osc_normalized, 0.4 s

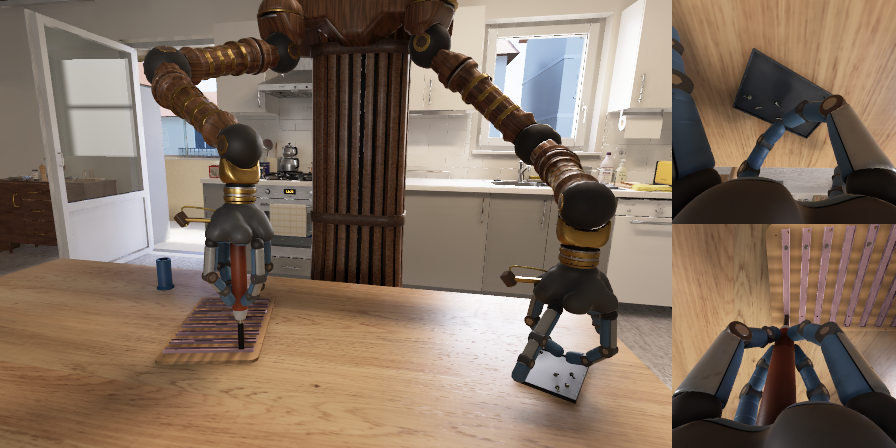R 729 -90 126, 7 -2 -100, -85 52 -7, 21, tips 0 -20 178, 21 -1 178, 1 21 177, -21 1 177. L 656 512 34, 0 0 -100, -70 -72 0, 5, tips 0 12 163, 145 0 158, 0 -12 163, -146 0 157. Base. Camera 1362 241 408, -96 -21 -20, -22 98 1

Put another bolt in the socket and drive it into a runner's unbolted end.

[0.006, -0.003, -0.003, 0.000, 0.000, 0.000, 0.93, 0.000, 0.000, 0.000, 0.000, 0.000, 0.000, 0.000, 0.000, 0.000, 0.000, 0.000, 0.000, 0.000, 0.000, 0.000, 0.000, 0.000, 0.000, 0.95, 0.000, 0.000, 0.000, 0.000, 0.000, 0.000, 0.000, 0.000, 0.000, 0.000, 0.000, 0.000, 0.000, 0.000, 0.000]
